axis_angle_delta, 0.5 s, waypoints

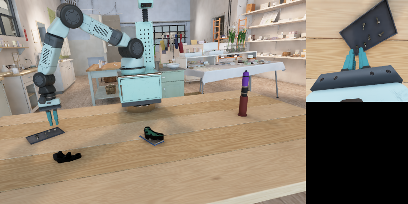R 187 -473 41, 10 3 -99, 20 -98 -1, 16. Camera 1149 -133 392, -94 18 -29, 20 98 -6

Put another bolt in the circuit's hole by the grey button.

position: 2.6 0.5 -1.8; rotation: -0.82 0.01 -0.57 0.5
